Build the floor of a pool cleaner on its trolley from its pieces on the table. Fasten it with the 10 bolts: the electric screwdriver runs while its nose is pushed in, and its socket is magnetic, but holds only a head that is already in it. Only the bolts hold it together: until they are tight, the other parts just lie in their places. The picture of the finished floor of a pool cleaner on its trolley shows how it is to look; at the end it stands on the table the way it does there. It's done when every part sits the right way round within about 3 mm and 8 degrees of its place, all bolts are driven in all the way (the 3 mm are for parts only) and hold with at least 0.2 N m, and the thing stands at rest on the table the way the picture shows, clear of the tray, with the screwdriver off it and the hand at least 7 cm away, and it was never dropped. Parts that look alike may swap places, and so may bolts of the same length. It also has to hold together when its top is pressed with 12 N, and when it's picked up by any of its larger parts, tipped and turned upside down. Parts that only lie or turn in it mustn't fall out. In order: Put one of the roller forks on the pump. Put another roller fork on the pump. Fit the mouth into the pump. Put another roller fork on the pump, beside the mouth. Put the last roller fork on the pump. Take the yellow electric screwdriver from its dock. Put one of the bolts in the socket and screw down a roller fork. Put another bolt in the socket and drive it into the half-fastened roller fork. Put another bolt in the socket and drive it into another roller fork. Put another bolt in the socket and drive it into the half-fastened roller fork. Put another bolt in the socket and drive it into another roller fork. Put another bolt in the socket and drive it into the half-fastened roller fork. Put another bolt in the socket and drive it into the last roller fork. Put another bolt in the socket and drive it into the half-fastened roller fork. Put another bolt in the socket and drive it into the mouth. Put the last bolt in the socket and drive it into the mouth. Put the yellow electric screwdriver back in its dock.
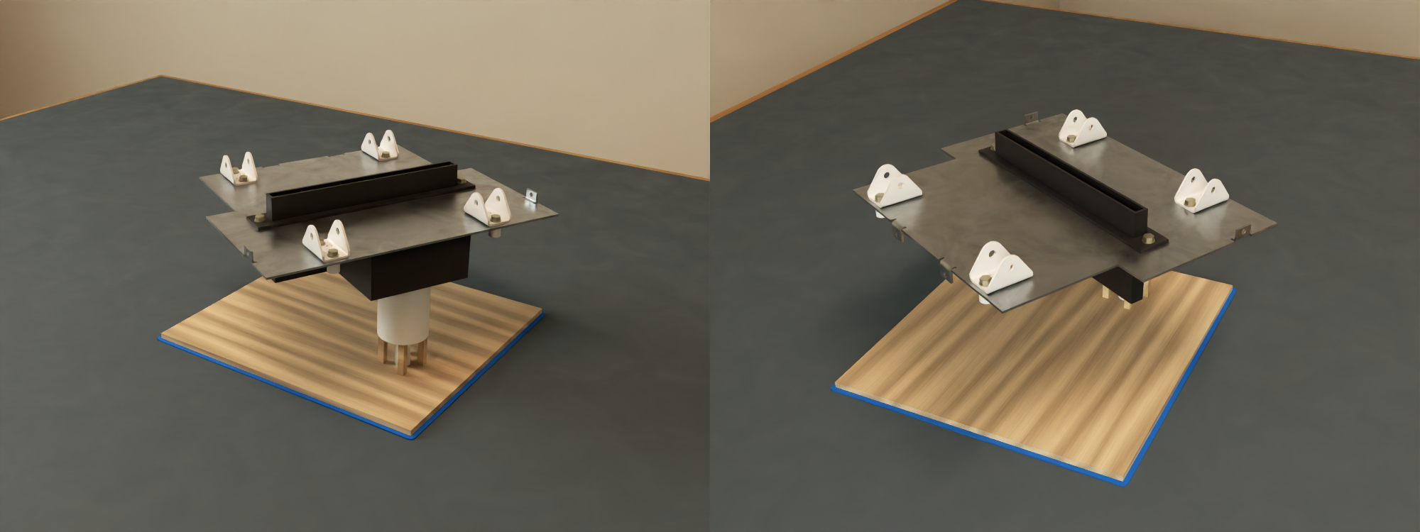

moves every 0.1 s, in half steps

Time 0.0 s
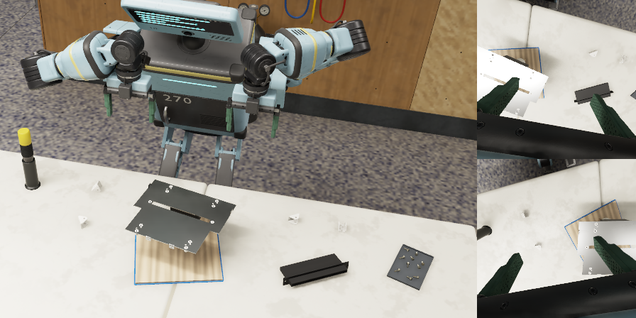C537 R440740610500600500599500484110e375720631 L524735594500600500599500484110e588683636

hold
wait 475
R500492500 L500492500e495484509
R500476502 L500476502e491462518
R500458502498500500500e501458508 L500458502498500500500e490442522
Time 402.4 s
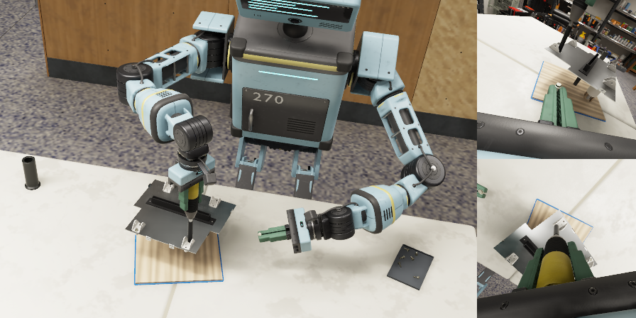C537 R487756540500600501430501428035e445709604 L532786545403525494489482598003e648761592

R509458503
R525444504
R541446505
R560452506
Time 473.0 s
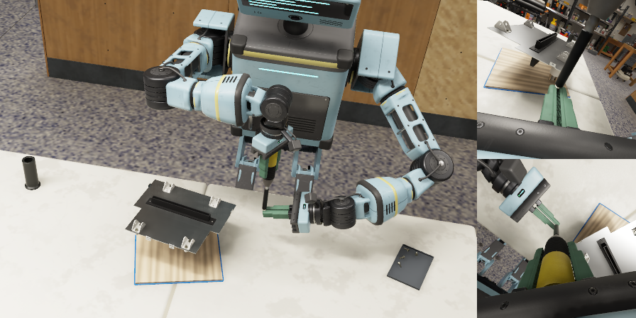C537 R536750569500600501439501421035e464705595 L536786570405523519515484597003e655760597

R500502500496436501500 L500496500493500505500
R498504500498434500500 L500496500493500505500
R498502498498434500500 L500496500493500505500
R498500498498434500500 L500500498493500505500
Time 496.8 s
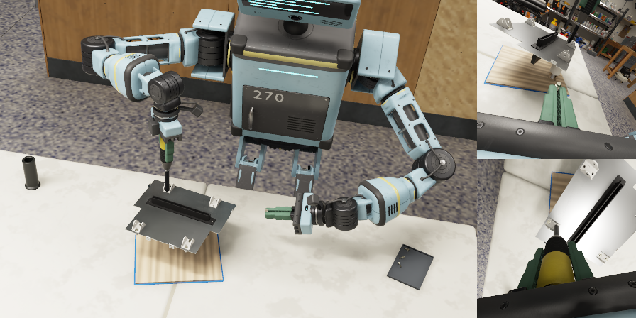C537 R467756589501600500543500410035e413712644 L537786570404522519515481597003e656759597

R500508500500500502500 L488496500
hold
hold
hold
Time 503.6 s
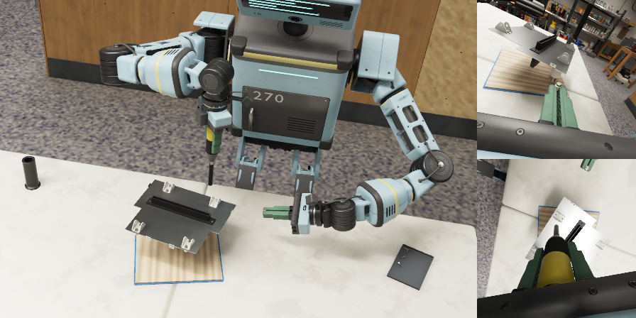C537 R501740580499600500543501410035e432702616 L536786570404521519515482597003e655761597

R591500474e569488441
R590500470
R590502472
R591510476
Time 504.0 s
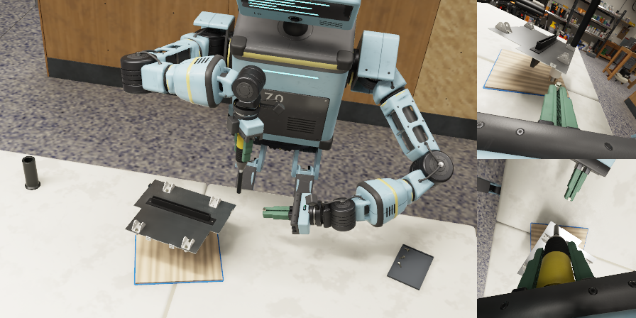C537 R521741574500600501543501410035e448700603 L536786570404521519515482597003e655761597

R586516479
R576522480
R554518486
R531512490e527498491
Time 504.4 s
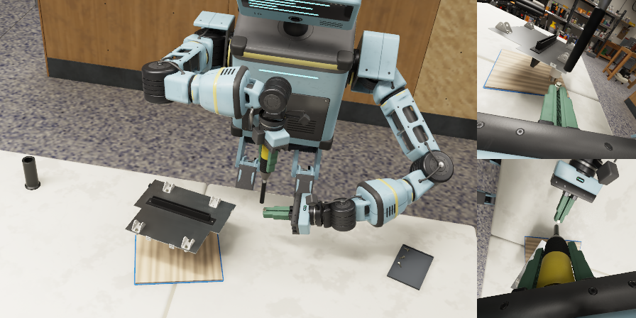C537 R535745570500600500543501410035e463702596 L536786570404521519515482597003e655761597

R513504496
hold
hold
hold
hold
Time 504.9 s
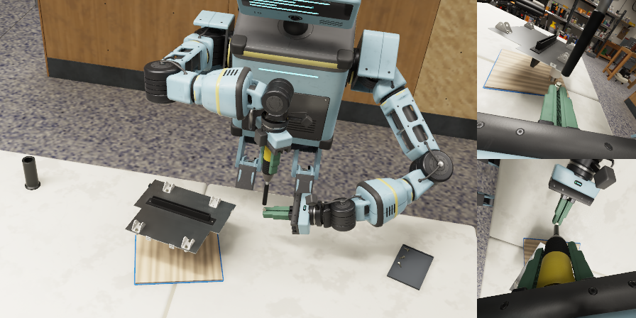C537 R536746569500600500543500410035e464701596 L536786570404521519515482597003e655760597

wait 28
R500500500
R500506500
R502512500
R502514500
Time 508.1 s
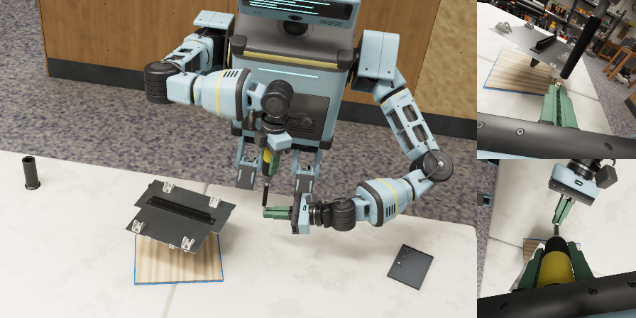C537 R536747569500600500543500410035e464702596 L536786570404521519515482597003e655760597

R504514499
R502510500 L500498500
R502506500
R500504502
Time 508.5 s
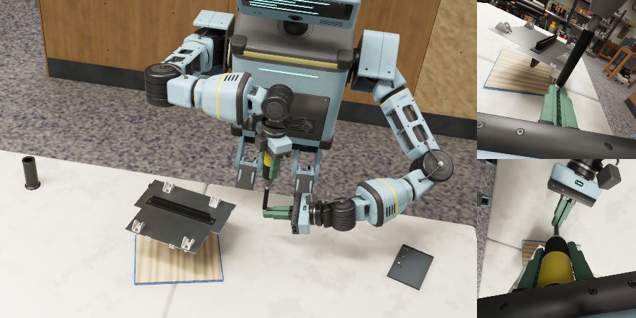C537 R536750569500600500543500410035e464703595 L536786570404521519515482597003e655760597

R500504502
R500502500
R498502498
R497500496 L500498500
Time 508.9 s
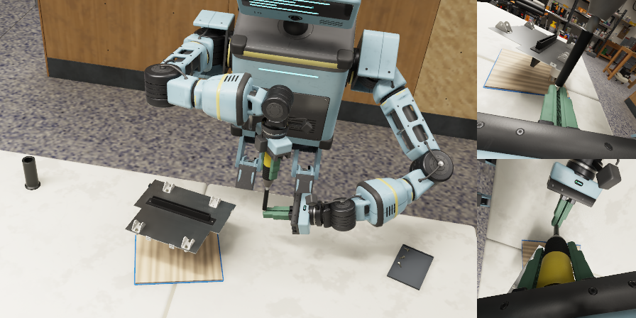C537 R536750569500600500543500410035e464704595 L536786570404522519515482597003e655760597

R497500496500510500500 L500498500498500502500
R500502498500538500500 L500498500494500503500
R500502500500560500500 L500498500492500503500
R500500500498566500500 L500498500493500505500
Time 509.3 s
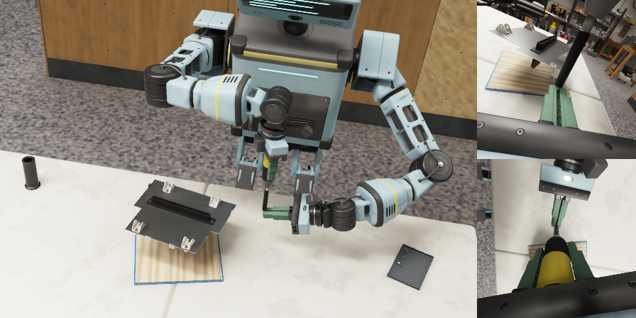C537 R536751569500600501525501403035e464704595 L536786570404521518515485598003e655761597

R500500500498566500500 L500498500493500505500
R498500500498566502500 L500498500494500503500
R498500500498564502500 L498496498494500503500
R500500500498564502500 L500498498493500505500
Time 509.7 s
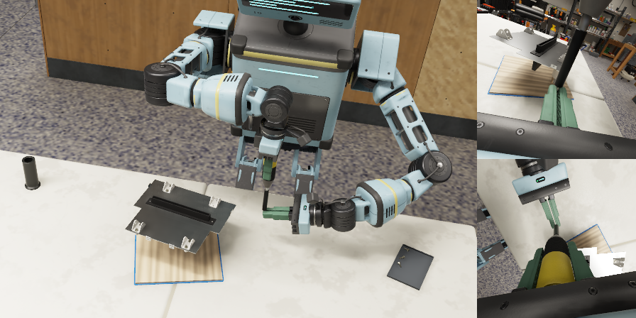C537 R536750569500600501470501405035e464703596 L536786569403519517516491598003e655762598

R500502500500564500500 L500498500493500505500
R500502500500560500500e500488502 L500498500492500503500
R500500500498550500500 L500498500492500503500
R500500502498526500500 L500498500492500503500
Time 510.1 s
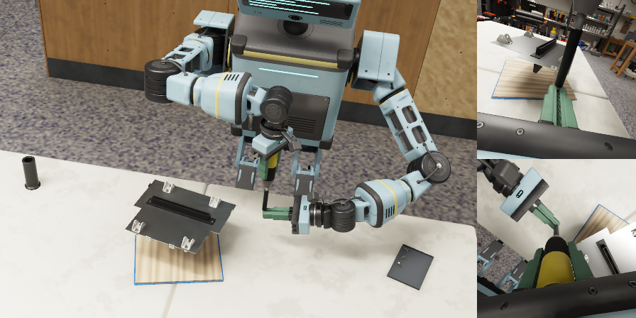C537 R536750569500600501432501426035e464701596 L536786569403518516516497599003e655764600

L500500500494500503500
hold
R502500500
hold
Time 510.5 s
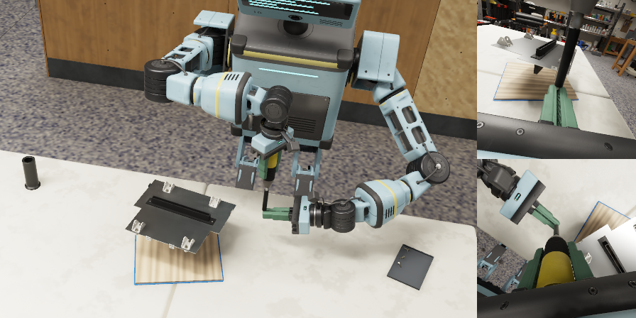C537 R536751569500600501430501428035e464701596 L536786569403517515516500599003e655764600

R502500500500500500500
R500500500
hold
hold
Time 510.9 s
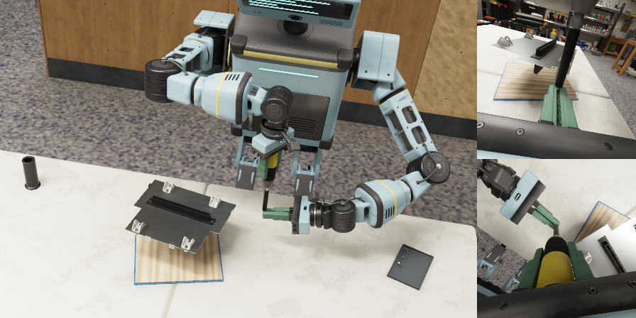C537 R536751569500600501430501428035e464701596 L536786569403517515516500599003e655764600

hold
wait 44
L500498500500500500515
L500498500500500500507
hold
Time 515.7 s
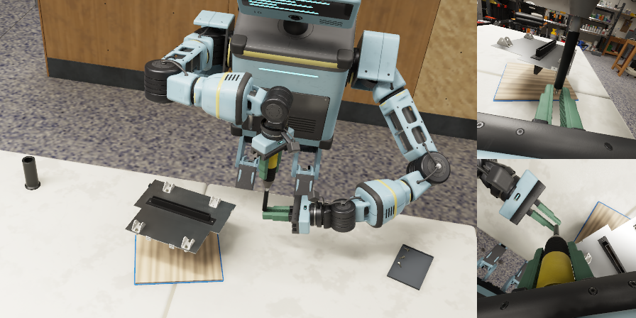C537 R536751569500600501430501428035e464701596 L536786569403517515516500599010e655764600

hold
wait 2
R500494500
R496486501
R492476503
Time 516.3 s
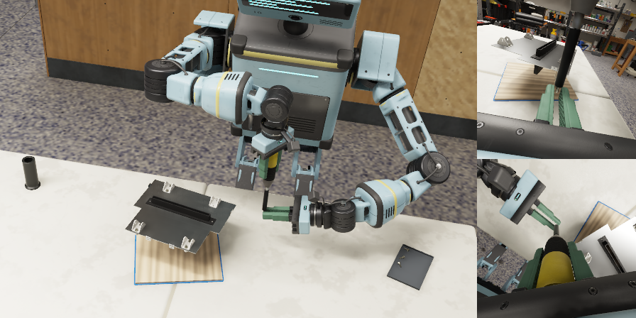C537 R536750569500600501430501428035e464700596 L536786569403517515516500599009e655764600

R477470510 L502502500502500500500
R458470518 L506502499506500497500
R434474526 L518504497515498493500
R414478531 L532508496526494487500e527470491
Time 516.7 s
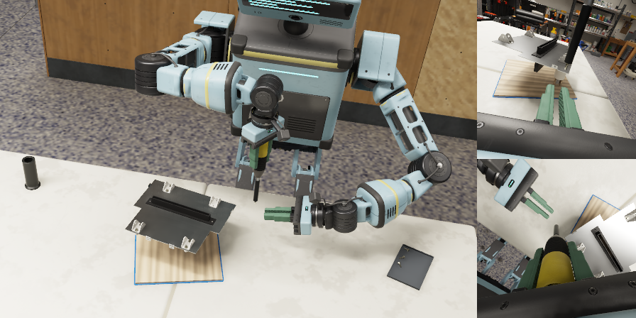C537 R527744573500600500430500428035e455698600 L538786569403518516515494599009e656763600

R408486532 L552514493543488478500
R414492531 L569518488558484469500
R430502527 L581520486565480466500
R443514524 L583520487569476463500
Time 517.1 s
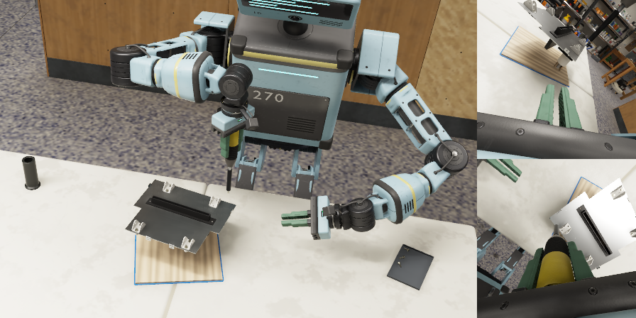C537 R511742579501600500430501428035e439699610 L549789567406530515502460592009e666751598

R462518517e466506528 L585522487569472463500
R479516510 L587524485567468464500
R491508506 L587526485565464464500
L587528485565462464505
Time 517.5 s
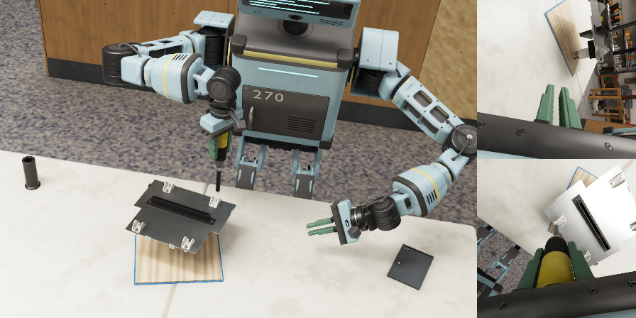C537 R503747582500600501430501428035e434701614 L571795563414549514464422552009e674738600

L586526483562460463500
L586526483560456463500
L585524485557452464497
L585524485555448464500
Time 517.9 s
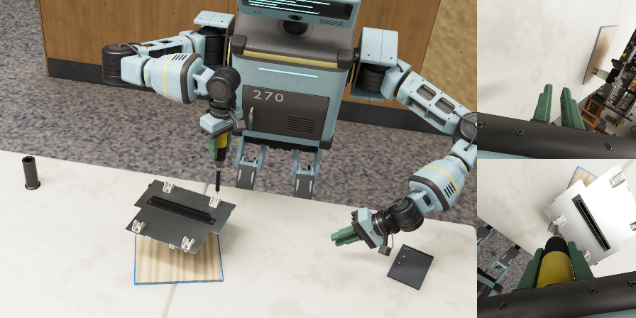C537 R503746582500600501430501428035e434701614 L589801560425565513434425498011e679730602

L585522485553446464500e513464506
L585522485551444465500
L585520485545444468500
L583520485541444468500
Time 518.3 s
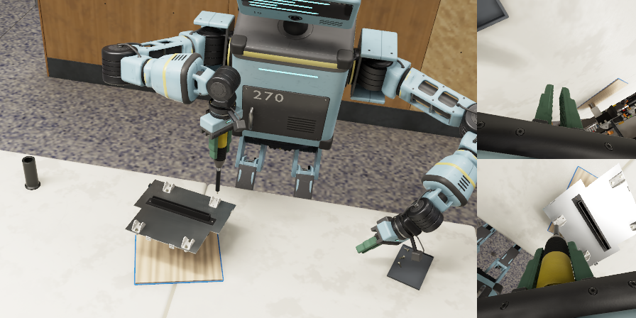C537 R503746582500600501430501428035e434701614 L608805556438578511431453445011e682723603

L585520485539440469500
L586522481537436467500
L580520482533440470500
L569516486528448473500e499484496
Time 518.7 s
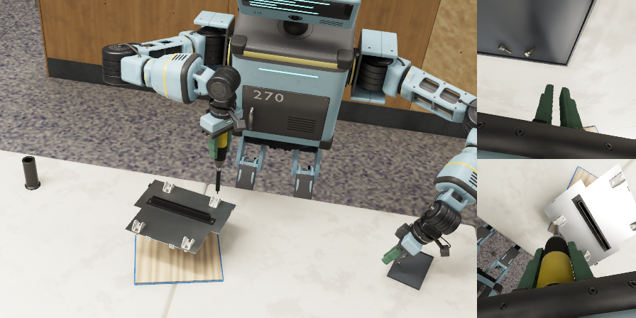C537 R503746582500600500430501428035e434701614 L624810553451587510454484413011e683720605

L549512491519462480500
R500498500 L532506494510476488500
L516502497505488495500
L506502499502496498500
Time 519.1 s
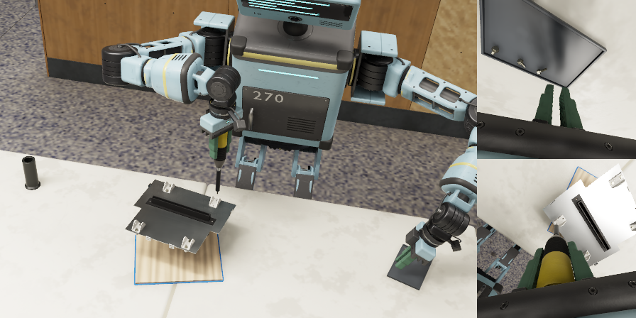C537 R503746582500600500430501428035e434701614 L634812551460591510477500403011e683719604

hold
hold
hold
hold
hold
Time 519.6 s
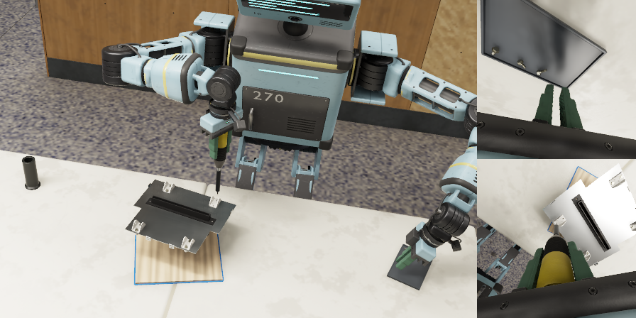C537 R503746582500600501430501428035e434701614 L634812551460591510477500403011e683719604

hold
hold
hold
hold
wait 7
